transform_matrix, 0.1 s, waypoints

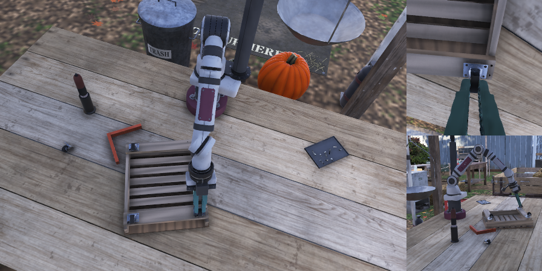R 481 138 105, 31 15 -94, -43 90 0, 10. Camera 806 200 986, -54 -13 -83, -33 94 7
matrix: -0.847 -0.434 0.307 0.481 -0.408 0.901 0.148 0.138 -0.340 0.000 -0.940 0.105; gripper: 0.010

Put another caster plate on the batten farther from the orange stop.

matrix: -0.849 -0.436 0.299 0.482 -0.410 0.900 0.149 0.139 -0.335 0.004 -0.942 0.100; gripper: 0.007
